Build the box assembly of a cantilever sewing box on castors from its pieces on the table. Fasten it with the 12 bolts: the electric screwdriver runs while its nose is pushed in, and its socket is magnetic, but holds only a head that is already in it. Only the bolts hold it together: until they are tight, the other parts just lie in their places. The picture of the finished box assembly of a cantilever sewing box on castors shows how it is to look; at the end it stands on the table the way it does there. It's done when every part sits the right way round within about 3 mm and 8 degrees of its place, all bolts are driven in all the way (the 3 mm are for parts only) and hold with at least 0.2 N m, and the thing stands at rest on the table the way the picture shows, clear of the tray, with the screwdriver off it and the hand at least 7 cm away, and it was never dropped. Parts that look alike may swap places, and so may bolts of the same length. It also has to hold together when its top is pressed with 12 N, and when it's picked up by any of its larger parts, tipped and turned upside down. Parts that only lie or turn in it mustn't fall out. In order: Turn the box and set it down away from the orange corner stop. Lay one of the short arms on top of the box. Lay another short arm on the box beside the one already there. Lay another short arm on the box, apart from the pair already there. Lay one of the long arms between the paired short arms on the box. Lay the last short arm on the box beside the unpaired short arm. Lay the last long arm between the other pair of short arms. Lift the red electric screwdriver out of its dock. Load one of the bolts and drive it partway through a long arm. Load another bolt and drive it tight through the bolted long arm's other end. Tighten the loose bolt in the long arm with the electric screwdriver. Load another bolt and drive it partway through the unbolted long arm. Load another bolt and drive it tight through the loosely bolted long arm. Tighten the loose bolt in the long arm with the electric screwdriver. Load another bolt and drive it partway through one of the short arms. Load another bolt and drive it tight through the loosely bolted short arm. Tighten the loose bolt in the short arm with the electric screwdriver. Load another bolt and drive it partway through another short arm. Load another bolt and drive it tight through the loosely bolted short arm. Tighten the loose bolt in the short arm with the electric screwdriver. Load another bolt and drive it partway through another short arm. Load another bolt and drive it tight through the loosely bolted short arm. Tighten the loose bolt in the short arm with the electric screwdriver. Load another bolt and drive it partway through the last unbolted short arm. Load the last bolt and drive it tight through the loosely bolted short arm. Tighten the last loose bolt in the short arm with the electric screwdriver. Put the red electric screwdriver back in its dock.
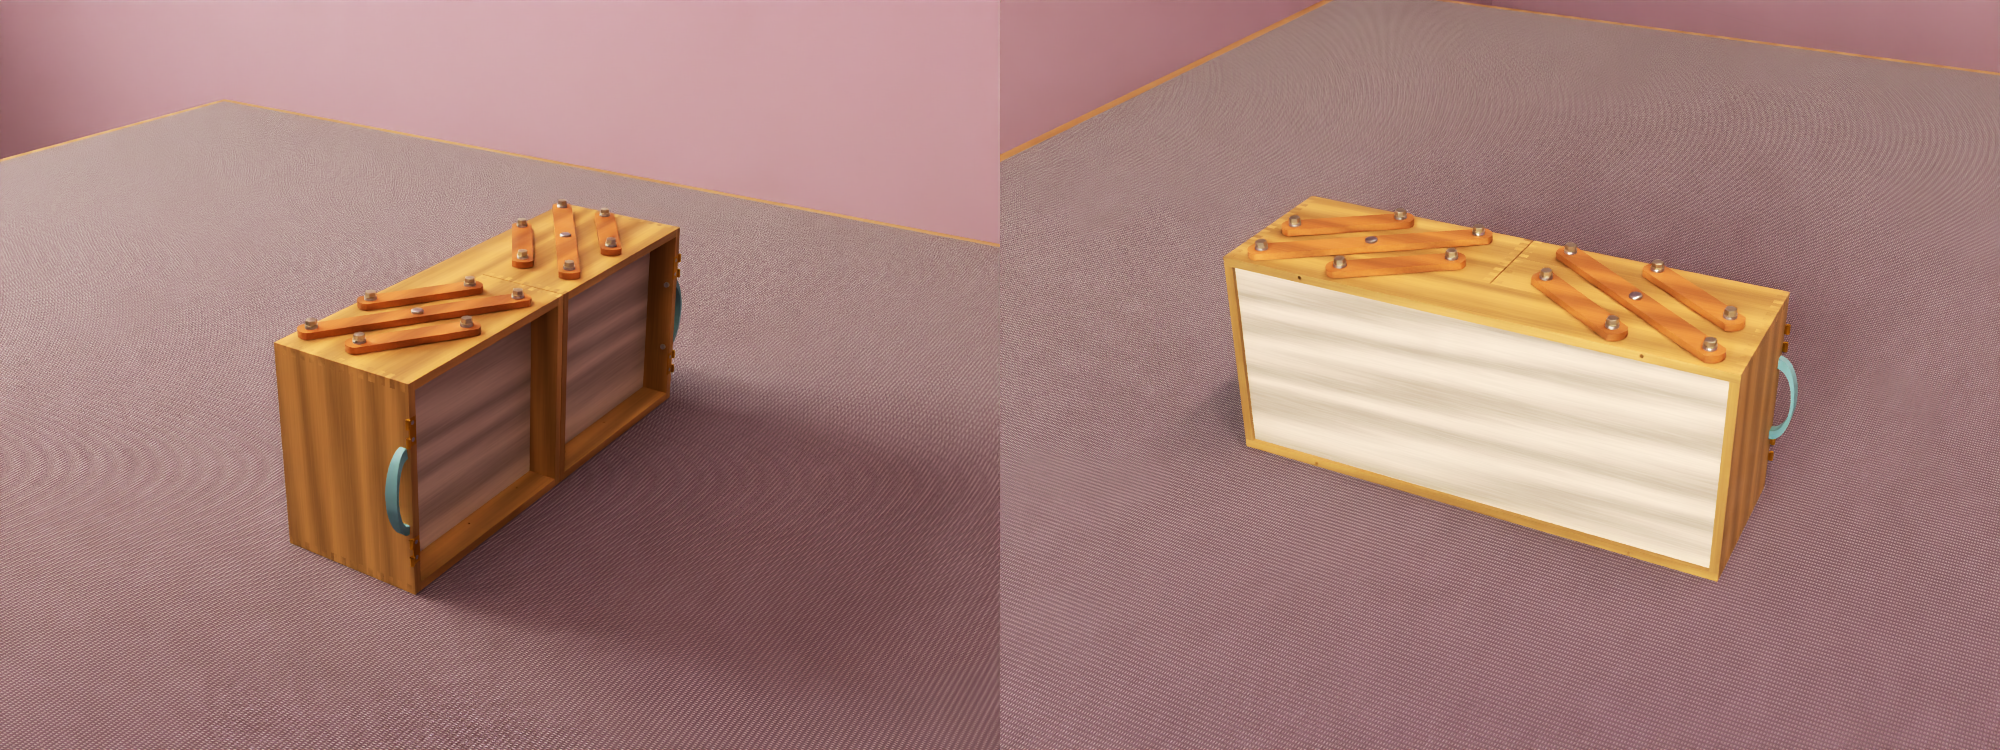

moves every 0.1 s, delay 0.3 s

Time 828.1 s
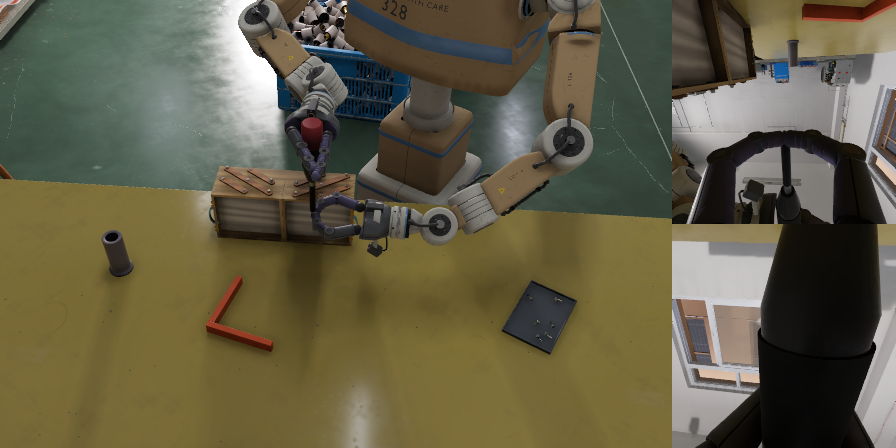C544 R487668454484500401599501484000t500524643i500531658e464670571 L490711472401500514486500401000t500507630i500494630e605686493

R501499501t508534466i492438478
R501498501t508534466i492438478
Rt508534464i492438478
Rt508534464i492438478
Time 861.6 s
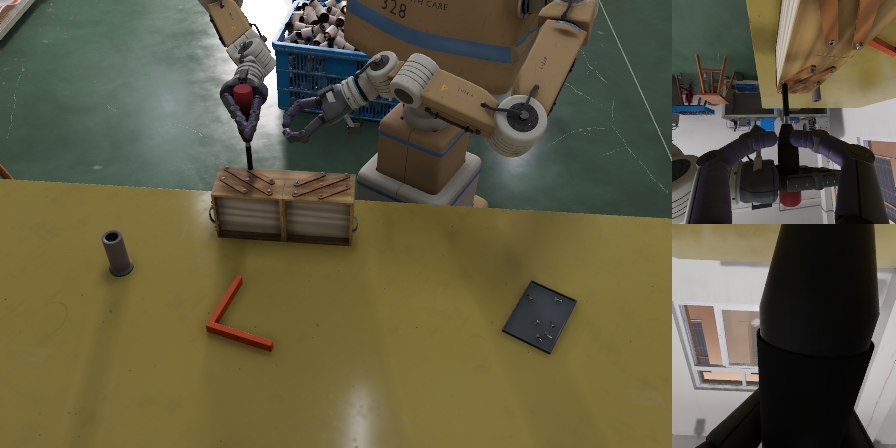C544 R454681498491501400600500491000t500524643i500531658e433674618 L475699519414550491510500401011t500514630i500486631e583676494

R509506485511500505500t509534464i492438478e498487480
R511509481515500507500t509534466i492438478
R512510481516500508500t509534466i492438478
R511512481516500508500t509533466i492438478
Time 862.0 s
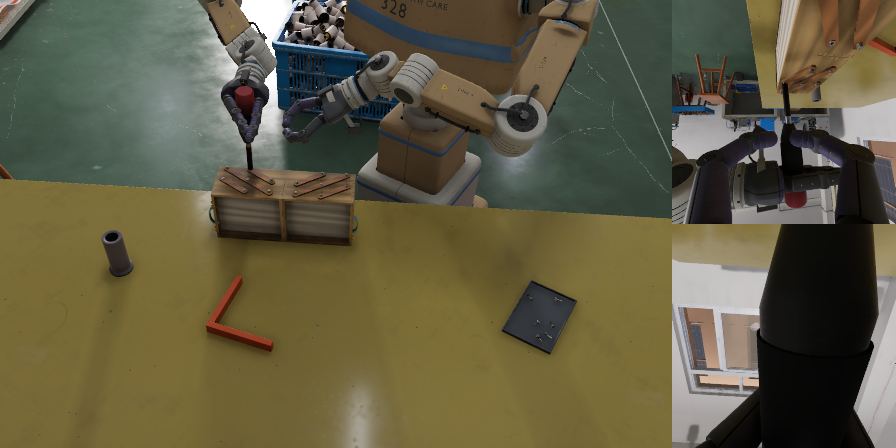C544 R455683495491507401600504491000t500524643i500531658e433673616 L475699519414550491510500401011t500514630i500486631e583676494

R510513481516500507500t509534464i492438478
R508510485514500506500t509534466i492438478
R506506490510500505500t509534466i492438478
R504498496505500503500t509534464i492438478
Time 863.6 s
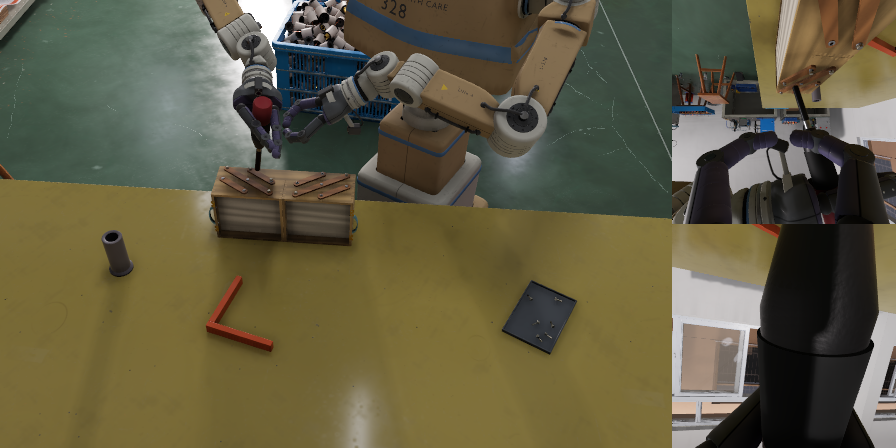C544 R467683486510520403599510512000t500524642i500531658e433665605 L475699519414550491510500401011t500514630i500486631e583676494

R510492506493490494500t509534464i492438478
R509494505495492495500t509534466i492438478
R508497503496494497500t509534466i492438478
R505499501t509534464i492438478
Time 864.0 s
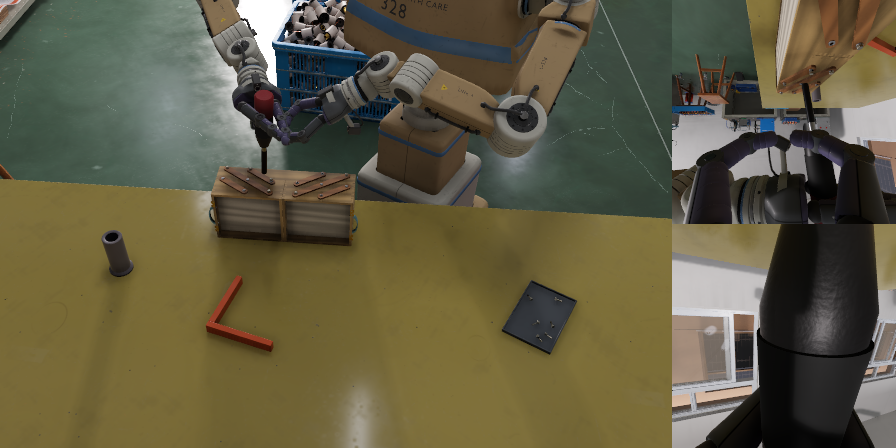C544 R471679488525507403597504525000t500524643i500531658e433668609 L475699519414550491510500401011t500514630i500486631e583676494

R503501501499498499500t509534464i492438478
Rt509534466i492438478
R501499500501500500500t509534466i492438478
Rt509533466i492438478
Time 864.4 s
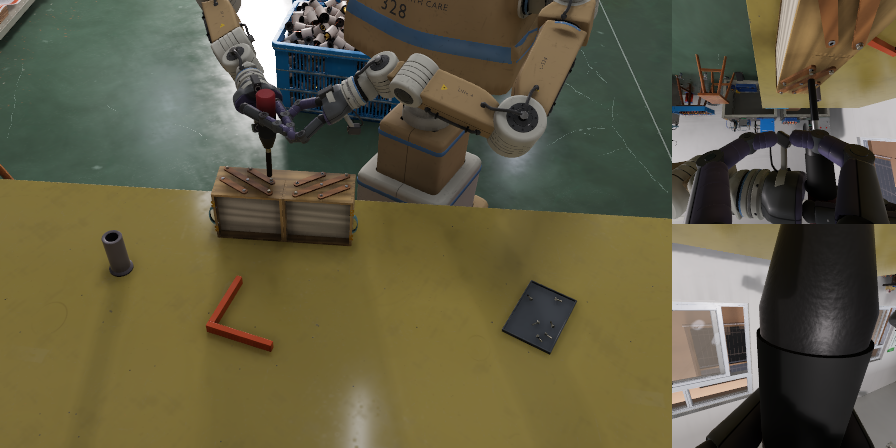C544 R473678489532500405595501532000t500524642i500531658e434670610 L475699519414550491510500401011t500514630i500486631e583676494

Rt509534464i492438478
R502498501t509534466i492438478
Rt509534466i492438478
Rt509534464i492438478
Rt509534464i492438478
Rt509534466i492438478
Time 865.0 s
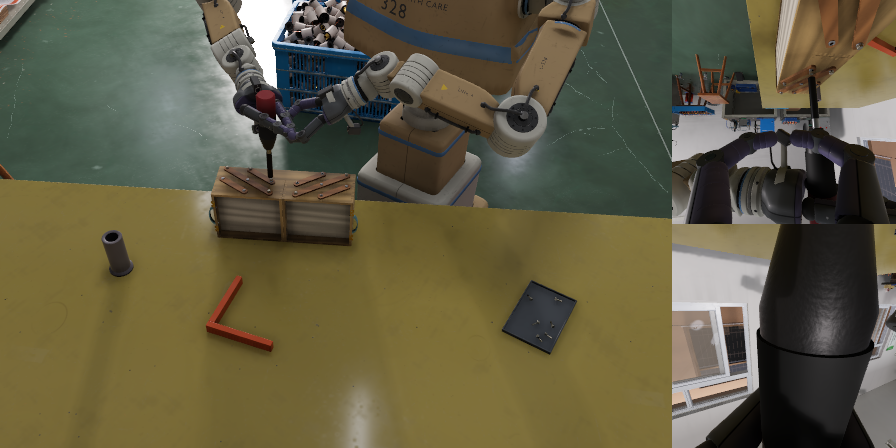C544 R473679490533500405595500533000t500524642i500531658e434671610 L475699519414550491510500401011t500514630i500486631e583676494

Rt509534466i492438478
Rt509533466i492438478
Rt509534464i492438478
Rt509534466i492438478
Rt509534466i492438478
Rt509534464i492438478
Rt509534464i492438478
Rt509534466i492438478
Rt509534466i491438478
Rt509533466i491438478
Rt509534464i491438478
Rt509534466i491438478
Rt509534466i491438478
Rt509534464i491438478
Rt509534464i491438478
Rt509534466i491438478
Rt509534466i491438478
Rt509533466i491438478
Rt509534464i491438478
Rt509534466i491438478
Rt509534466i491438478
Rt509534464i491438478
Rt509534464i491438478
Rt509534466i491438478
Rt509534466i491438478
Rt509533466i491438478
Rt509534464i491438478
Rt509534466i491438478
Rt509534466i491438478
Rt509534464i491438478
Rt509534464i491438478
Rt509534466i491438478
Rt509534466i491438478
Rt509533466i491438478
Rt509534464i491438478
Rt509534466i491438478
Rt509534466i491438478
Rt509534464i491438478
Rt509534464i491438478
Rt509534466i491438478
Rt509534466i491438478
Rt509533466i491438478
Rt509534464i491438478
Rt509534466i491438478
Rt509534466i491438478
Rt509534464i491438478
Rt509534464i491438478
Rt509534466i491438478
Rt509534466i491438478
Rt509533466i491438478
Rt509534464i491438478
Rt509534466i491438478
Rt509534466i491438478
Rt509534464i491438478
Rt509534464i491438478
Rt509534466i491438478
Rt509534466i491438478
Rt509533466i491438478
Rt509534464i491438478
Rt509534466i491438478
Rt509534466i491438478
Rt509534464i491438478
Rt509534464i491438478
Rt509534466i491438478
Rt509533466i491438478
Rt509533466i491438478
Rt509534464i491438478
Rt509534466i491438478
Rt509534466i491438478
R501499500t509533466i491438478
R501500500t509534464i491438478
R502501500t509534466i491438478
R503501500t509534466i491438478
R503501500t509534464i491438478
R502500500t509534464i491438478
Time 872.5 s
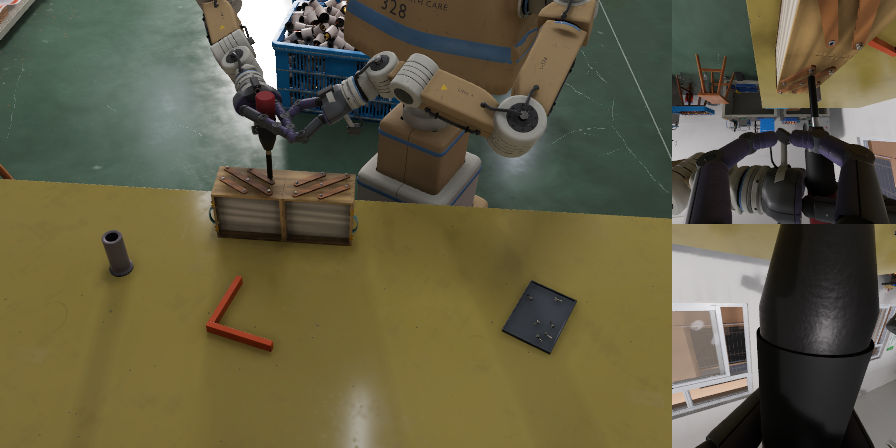C544 R473679489532500405595500532000t500524642i500531658e434671610 L475699519414550491510500401011t500514630i500486631e583676494

R502500500t509534466i491438478
Rt509533466i491438478
Rt509533466i491438478
R501500501t509534464i491438478
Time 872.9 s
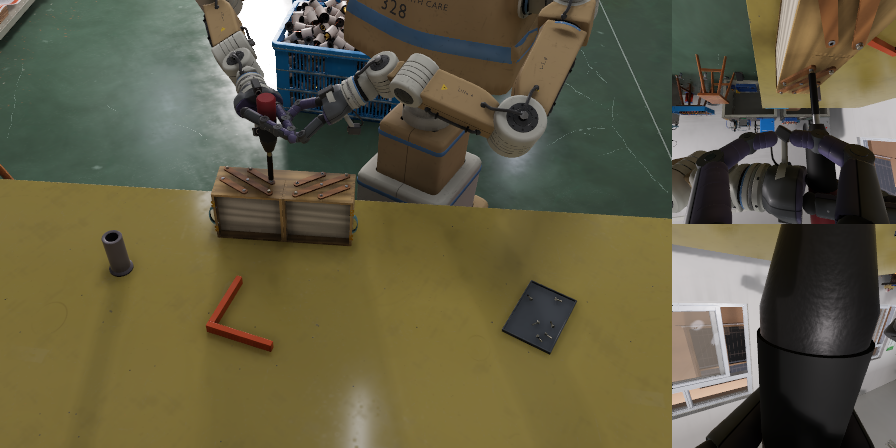C544 R473680489533500405595500533000t500524642i500531658e434672610 L475699519414550491510500401011t500514630i500486631e583676494

Rt509534466i491438478
Rt509534466i491438478
Rt509533466i491438478
Rt509534464i491438478
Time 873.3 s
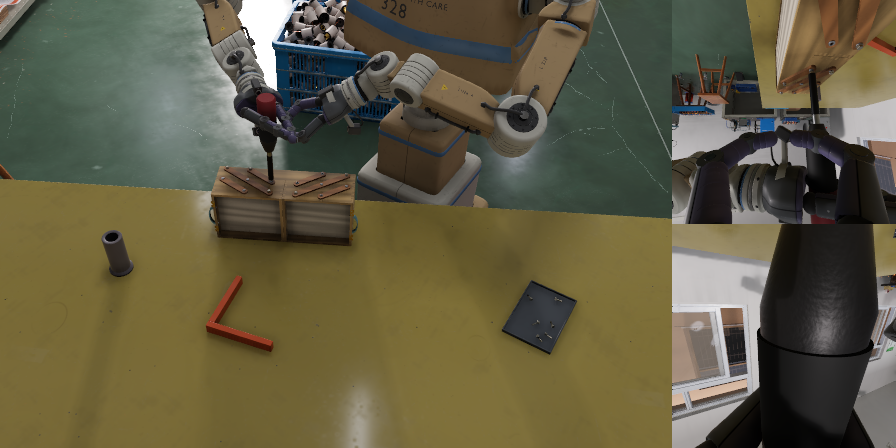C544 R473680489533501405595500533000t500524642i500531658e434671609 L475699519414550491510500401011t500514630i500486631e583676494

Rt509534466i491438478
Rt509534466i491438478
Rt509534464i491438478
Rt509534464i491438478
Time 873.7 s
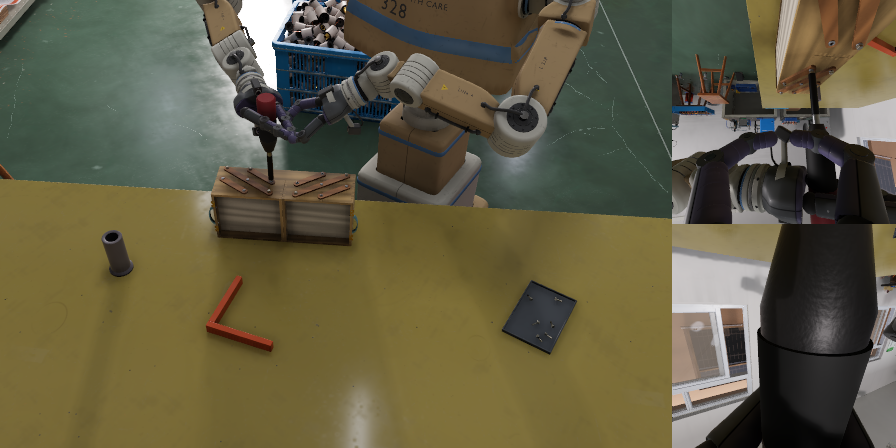C544 R473680489533501405595500533000t500524642i500531658e434671609 L475699519414550491510500401011t500514630i500486631e583676494

Rt509534466i491438478
Rt509533466i491438478
Rt509533466i491438478
Rt509534464i491438478
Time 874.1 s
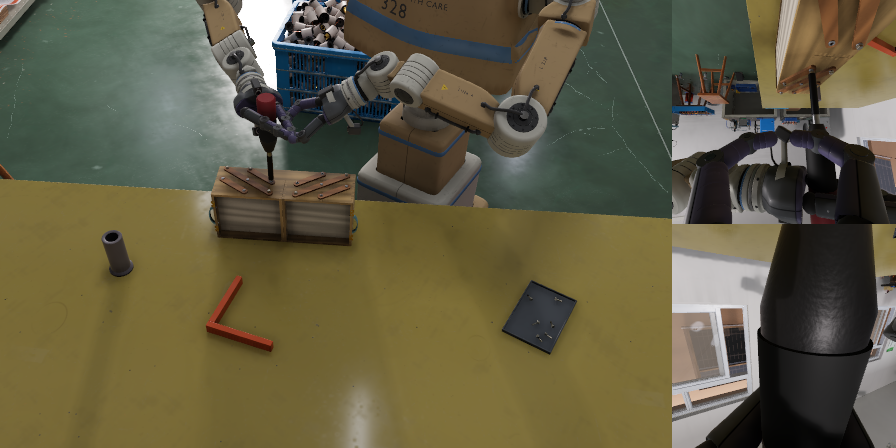C544 R473680489533501405595500533000t500524642i500531658e434671609 L475699519414550491510500401011t500514630i500486631e583676494

Rt509534466i491438478
Rt509534466i491438478
Rt509533466i491438478
Rt509534464i491438478
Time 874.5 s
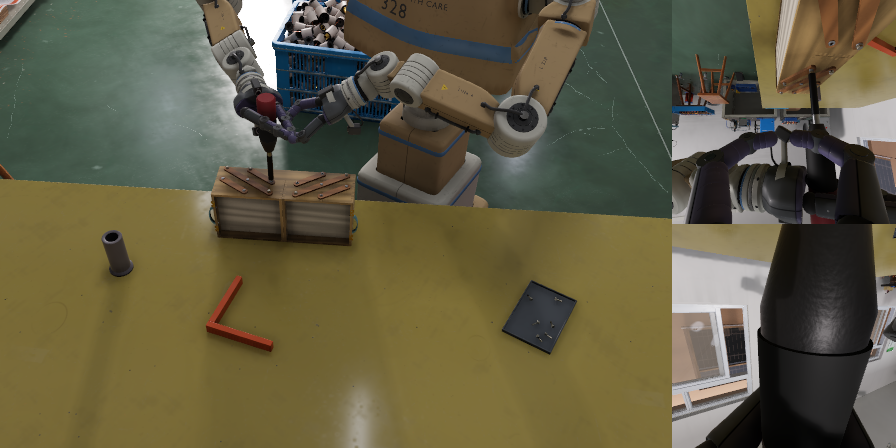C544 R473680489533501405595500533000t500524642i500531658e434671609 L475699519414550491510500401011t500514630i500486631e583676494

Rt509534466i491438478
Rt509534466i491438478
Rt509534464i491438478
Rt509534464i491438478
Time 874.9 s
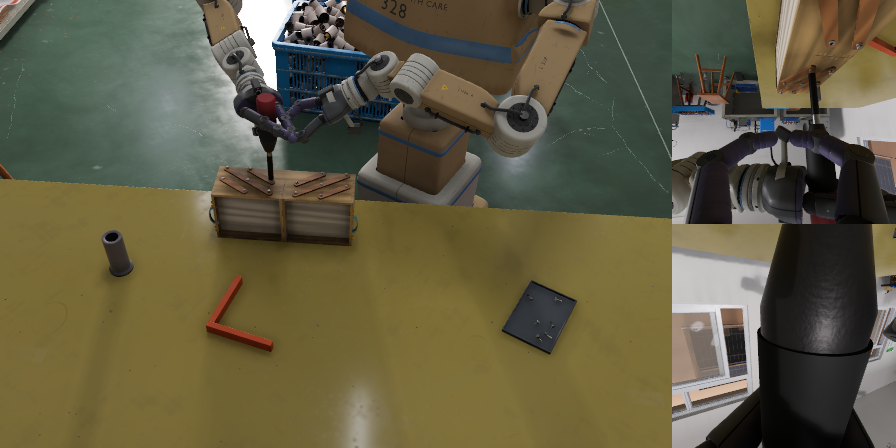C544 R473680489533501405595500533000t500524642i500531658e434671609 L475699519414550491510500401011t500514630i500486631e583676494

Rt509534466i491438478
Rt509533466i491438478
Rt509533466i491438478
R502501501499500500500t509534464i491438478
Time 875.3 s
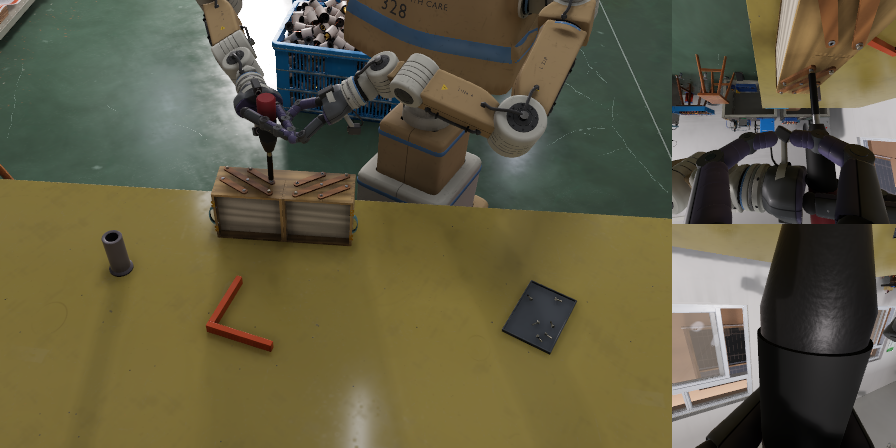C544 R473680489533501405595500533000t500524642i500531658e434671609 L475699519414550491510500401011t500514630i500486631e583676494

R502502501t509534466i491438478
R502503501498500500500t509534466i491438478
Rt509533466i491438478e502502498
R501503501t509534464i491438478
